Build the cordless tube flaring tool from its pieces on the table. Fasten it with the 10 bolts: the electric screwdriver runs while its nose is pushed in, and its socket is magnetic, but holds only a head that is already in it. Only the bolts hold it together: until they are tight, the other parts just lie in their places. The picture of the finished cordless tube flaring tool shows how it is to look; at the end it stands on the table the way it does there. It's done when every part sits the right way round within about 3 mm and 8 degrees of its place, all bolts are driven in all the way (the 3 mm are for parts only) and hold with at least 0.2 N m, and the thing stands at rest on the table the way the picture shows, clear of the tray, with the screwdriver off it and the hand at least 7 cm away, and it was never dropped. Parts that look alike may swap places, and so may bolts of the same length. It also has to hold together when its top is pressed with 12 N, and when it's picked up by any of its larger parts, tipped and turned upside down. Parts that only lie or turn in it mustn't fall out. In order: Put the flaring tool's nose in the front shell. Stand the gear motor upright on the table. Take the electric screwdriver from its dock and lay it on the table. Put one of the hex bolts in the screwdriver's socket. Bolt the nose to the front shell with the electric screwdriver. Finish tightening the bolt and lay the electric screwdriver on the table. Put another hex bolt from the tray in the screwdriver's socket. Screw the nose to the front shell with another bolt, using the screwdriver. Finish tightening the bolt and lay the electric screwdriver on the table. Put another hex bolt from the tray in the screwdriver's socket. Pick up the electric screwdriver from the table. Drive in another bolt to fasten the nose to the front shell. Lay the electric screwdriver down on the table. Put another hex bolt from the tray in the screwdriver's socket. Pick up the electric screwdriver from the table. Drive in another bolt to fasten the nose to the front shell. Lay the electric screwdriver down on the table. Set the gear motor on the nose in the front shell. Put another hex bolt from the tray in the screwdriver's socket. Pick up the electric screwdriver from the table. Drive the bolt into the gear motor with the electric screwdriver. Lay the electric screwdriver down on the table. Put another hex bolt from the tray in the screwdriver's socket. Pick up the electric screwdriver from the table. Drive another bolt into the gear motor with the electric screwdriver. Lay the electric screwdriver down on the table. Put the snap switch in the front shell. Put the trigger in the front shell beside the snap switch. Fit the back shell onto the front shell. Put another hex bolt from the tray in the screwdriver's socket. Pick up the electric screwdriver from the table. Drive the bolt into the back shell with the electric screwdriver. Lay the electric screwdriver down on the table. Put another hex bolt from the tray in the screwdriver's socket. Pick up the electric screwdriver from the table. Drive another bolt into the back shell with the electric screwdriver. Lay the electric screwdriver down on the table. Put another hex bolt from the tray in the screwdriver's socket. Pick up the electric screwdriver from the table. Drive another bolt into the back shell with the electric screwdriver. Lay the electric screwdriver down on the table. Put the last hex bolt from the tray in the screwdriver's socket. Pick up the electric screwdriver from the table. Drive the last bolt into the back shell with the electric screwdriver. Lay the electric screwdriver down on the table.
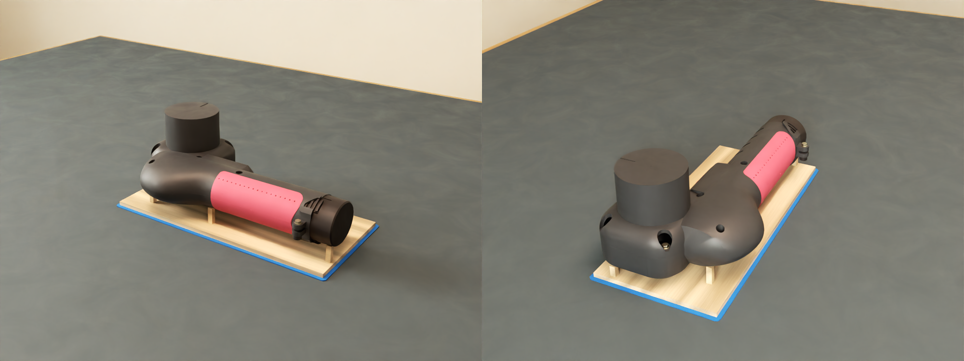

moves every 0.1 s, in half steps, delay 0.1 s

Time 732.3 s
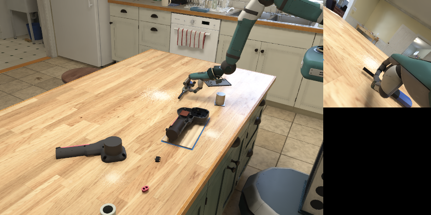C528 R541651579463593499411465530000t518540606i520552608m507544563e614528570

R443516437501488510500
R450540457499492508500
R461542486
R473530506500500502500
R489514515500502502500
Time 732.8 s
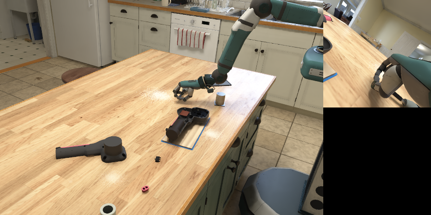C528 R528657568457590497412459523000t518540606i520552608m507544563e610539563

R501506514
R503502508500502500500
hold
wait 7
Rt501503499
hold
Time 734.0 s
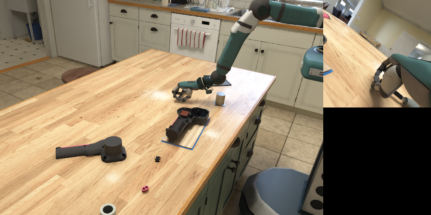C528 R528659570457590497412459524000t518540606i520552608m507544563e610542564

hold
hold
hold
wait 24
Ri501495496
hold
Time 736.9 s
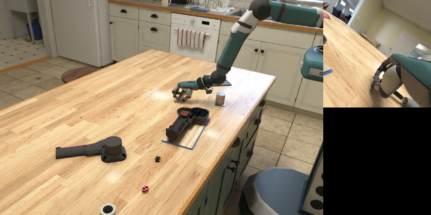C528 R528659570457590497412459524000t518539606i520552608m507544563e610542564

hold
hold
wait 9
R502498504
R503500510500502500500
R503500508500502502500
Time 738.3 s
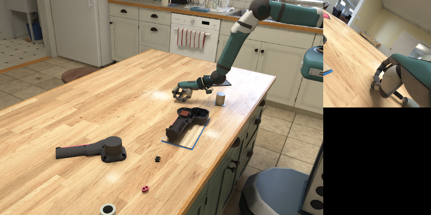C528 R528659571457590497412459524000t518539606i520552608m507544563e610542565

R504498502500500504500
R504498500502500504500
R504500500502500504500
R504502502502500504500
R502502502501500506500
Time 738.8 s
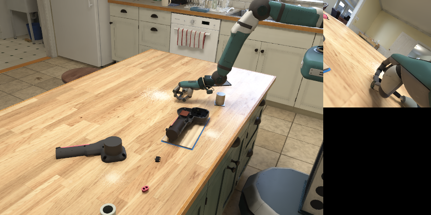C528 R529658572454589498413456524000t519539607i520552607m507544563e610542565

R500502502501500506500t500504498
Rt500505497i500497499
R498498500502500504500
R498496500502500504500
R500498500500500498500
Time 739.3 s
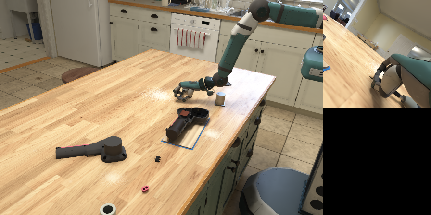C528 R528658572450587499416452523000t519540606i520551607m507544563e609544565

R502498502497502488500t500504498
R500500502494502479500
R500502500494502477500
R498500500494502477500
R498500502494502477500
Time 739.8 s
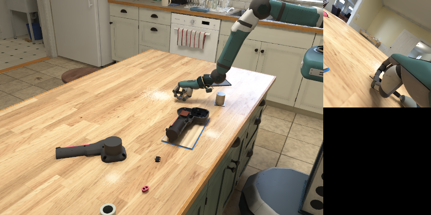C528 R529659572462592496410464526000t518541606i520551607m507544563e610539565

R496498504496502478500
R496498502496502478500
R498500502494502477500
R500500502494504477500
R500498502494504477500
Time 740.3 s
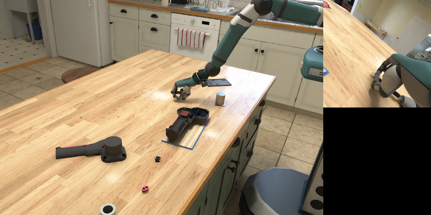C528 R529659572481598492406484529000t518541606i520551607m507544563e611536565

R500498502494502477500
R498500502496502478500
R498502502496502478500
R498500502496502478500
R498500502496502478500
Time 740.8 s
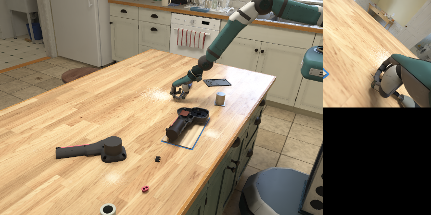C528 R529659572501599487405505531000t518541606i520551607m507544563e611537565

R500498502496502478500
R500500502496502478500
R500500502496502480500
R500500502496502480500
R500500502496502478500
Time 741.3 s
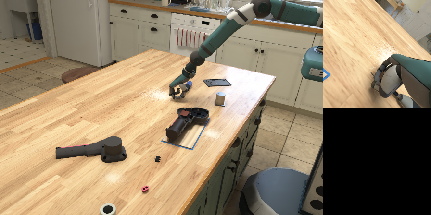C528 R530659572519597483409524532000t519541606i520551607m507544563e610541566

R500502502496502478500
R498502502496502478500
R498502502496500478500
R500502502497500484500
hold
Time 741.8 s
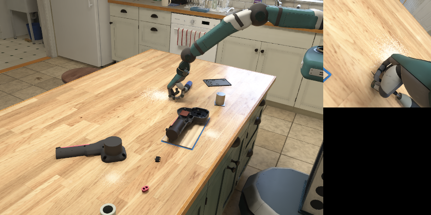C528 R530659573537591480415541532000t519541606i520551607m507544563e609549566

hold
hold
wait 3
R500500500500500504500
R500500500503500514500
R502500500504498522500
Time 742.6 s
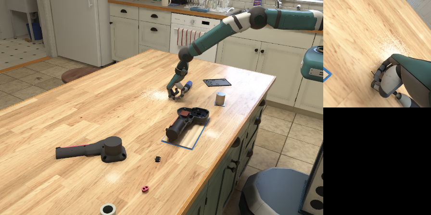C528 R530659573539590480416544532000t519541606i520551607m507544563e609551566

R504498502504498526500
R504498502504500526500
R504498502504500526500
R504500500506498525500
R504500500506496525500
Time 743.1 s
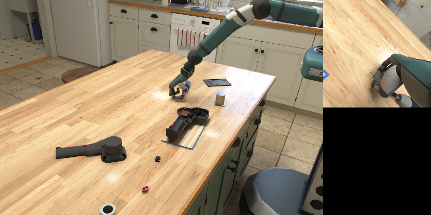C528 R530659573519597483409524533000t519541606i520551607m507544563e610540566

R504500500506498527500
R502500500506498527500
R502500498506498525500
R502502498506498525500
R502502498506498525500
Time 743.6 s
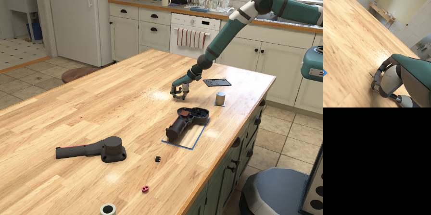C528 R530659574497599489405501531000t519541606i520551607m507544563e611536566

R502502498506498525500
R504502500506498525500
R504504500506498527500
R502502500506498527500
R502502500508498525500
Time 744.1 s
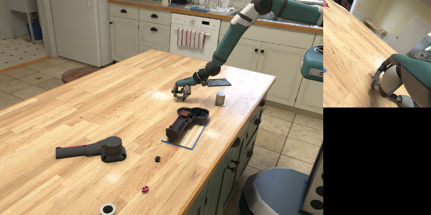C528 R530659574473596494407476529000t519541606i520551607m507544563e611538566

R502504500508498525500
R502504500508498525500
R500502500506498523500
R500504500505498512500
hold
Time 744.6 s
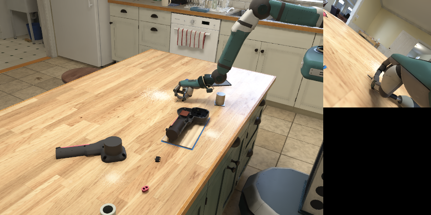C528 R529658574455589499413457525000t519541606i520551607m507544563e610542566

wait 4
Rm500501500
R498506498t499503498i500497499
R497506494
R495506490500498500500m500500501
Rt500503499m500499501
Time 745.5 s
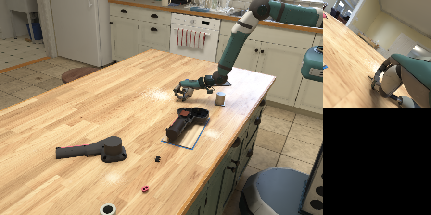C528 R529658573454589499414455524000t518541606i519551607m507545563e610542566

hold
R498502500m500500501
Rm500500501
hold
Rm500500501
hold
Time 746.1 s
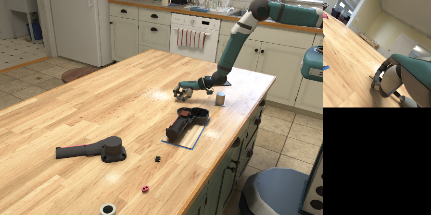C528 R528659572454589499414455523000t518541606i519551607m507545565e610543565

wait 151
R500498498t500502499i501498499m500500501
R497488492500498498500t500499499i500502500m500499503
R495478488499498490500t500494500i499508501m500499505
R495474491500498480500t499491501i498512500m500500506
R496472496499498470500m499500506
R498470498499496466500t500495500i499505500
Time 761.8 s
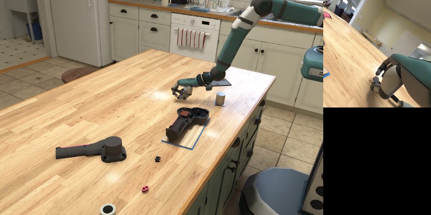C528 R528655571462593498409464522002t518534607i518560608m507544571e610538564

R500472500499496468500m500500502
R500478500500498474500m500500501
R498486502500498482500
R498492500499500490500
hold
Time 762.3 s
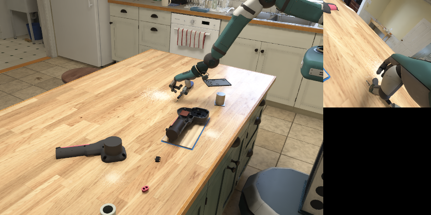C528 R528650571484599497403485520007t518531606i518563608m506543574e613529564

hold
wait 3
R498498502
R487486515498502496500
R469476529497506492500
R454480540493510489500
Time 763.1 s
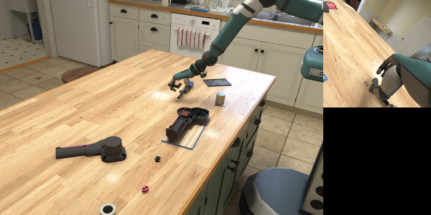C528 R526647573488599496403489523007t518531606i518563608m506543574e613528565

R448498546493512487500
R461516537495510491500
R482526518496506496500
R495520506
hold
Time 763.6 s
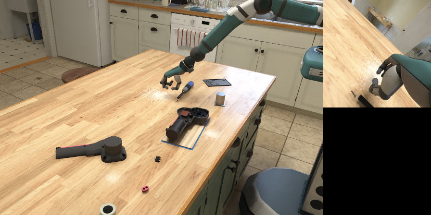C528 R518650580494600492405497530007t518531606i518563608m506543574e611537568

R500502502
hold
hold
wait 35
R504504496t500501500i500499500
R513510489496504500500t500503499i501497499m500500498
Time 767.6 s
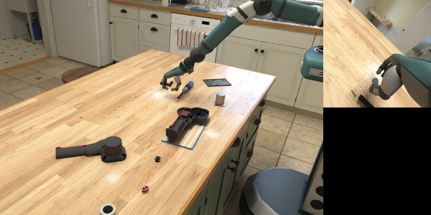C528 R518651580494599492405496530007t518531606i518563608m506543574e611537568

R522518480492508499500t500504499m500500497
R531524473488512497500i500497499m500500497
R535532467486512497500t500499501i500501501m500500502
R535540467486512497500m500500502
R526540474490510497500i500501501m500500502
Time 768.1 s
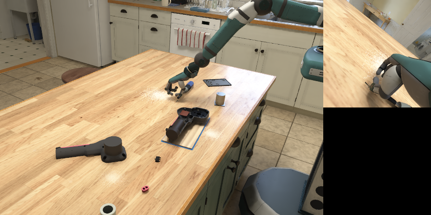C528 R525657573494599484407501538003t518534606i518560607m506543572e611537566

R515530487m500500501
R507520495
R502512498
R500508500
hold
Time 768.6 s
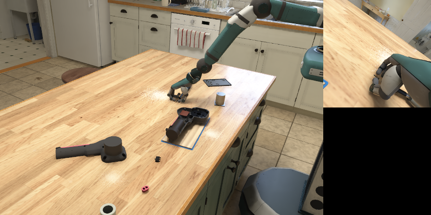C528 R528662571494598481409503541004t518532607i518561608m506543574e610540565

hold
Rt500505500i500496501
hold
Ri500495500
Ri501495500
Ri501495500
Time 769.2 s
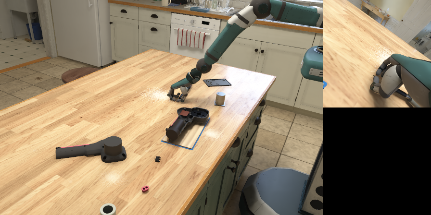C528 R527662571494598481409503540000t518537607i518558608m506543574e610540565

Rt500501500i501495500
Rt499502500i500495500
Rt500503500
Rt500504500i500498500
Rt500500499
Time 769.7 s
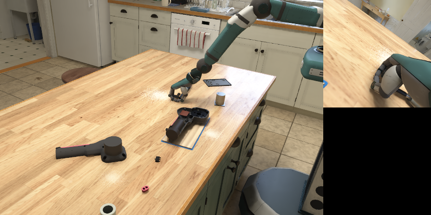C528 R528662571494598481409503540000t518539606i519552608m506543574e610540565

Rt500502498i501497498m500500498
Rm500500497
Rm500500497
Ri500497499m500500497
R500502498m500500497
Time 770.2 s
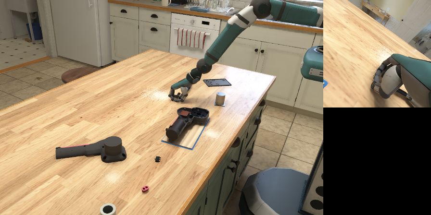C528 R528663571495598481409503541000t518539606i520552607m506543571e610540565

R500500498m500500497
R502498498500500500500t500503499m500500497
R502496500m500500497
R502492500
R500488500m500501498
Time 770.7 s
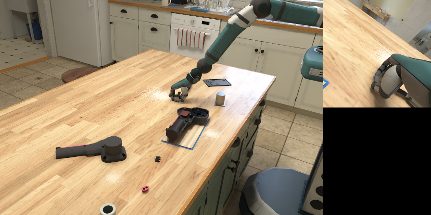C528 R528662571495598481409503540000t518539606i519551608m506544567e610540565

R500484500
R500486500
R500492502
hold
hold
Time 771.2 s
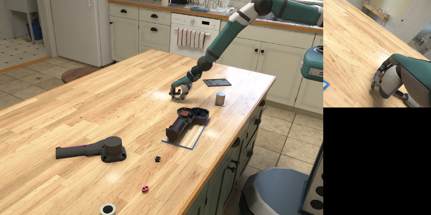C528 R528659571495598481409503541000t518539606i519551608m506545565e611537565

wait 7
R500498500
R502480502
R505460507
R519452530506498499500
R539458556510496499500
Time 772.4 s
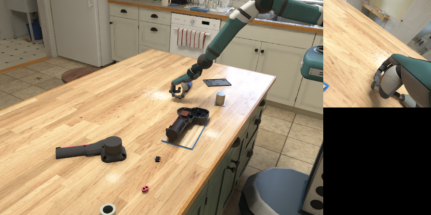C528 R529654572494598481409503540000t518539606i519551608m506545565e612531566

R552468573512496497500
R558478573514496497500
R555486563512496497500
R546494552510496497500
R535496539508498497500
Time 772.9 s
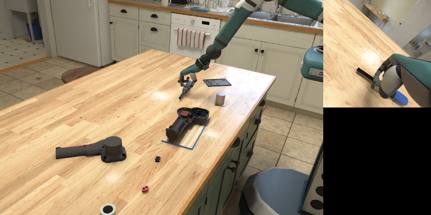C528 R541648587496600491407500538000t518539606i519551608m506545565e617522572

R524496528
R513498517502500498500
hold
hold
hold
